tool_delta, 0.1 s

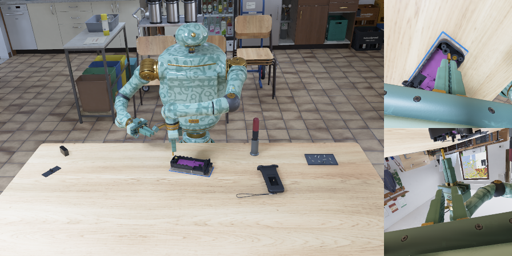R -250 926 1631, 77 9 -63, 63 0 78, 13. L -127 963 1534, 0 100 1, -12 -1 99, 2. Base. Camera 1078, -2 48 87, 100 4 0

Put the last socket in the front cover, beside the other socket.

R500500500500500500500 L496495515500500500498 B500500500
